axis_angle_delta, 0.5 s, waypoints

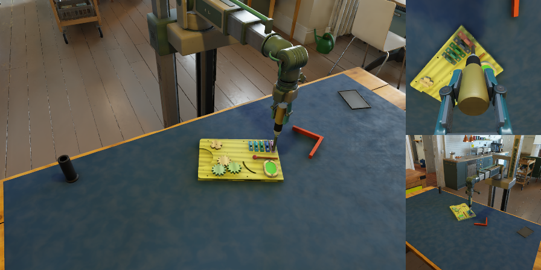R 690 14 191, 1 0 -100, 94 34 1, 34. Base. Camera 1320 -602 872, -66 33 -67, 45 90 0

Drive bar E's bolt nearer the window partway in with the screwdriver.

position: -1.6 -0.5 -0.1; rotation: 0.38 -0.93 0.00 6.0; gripper: 2.4
base: 0.0 0.0 0.0
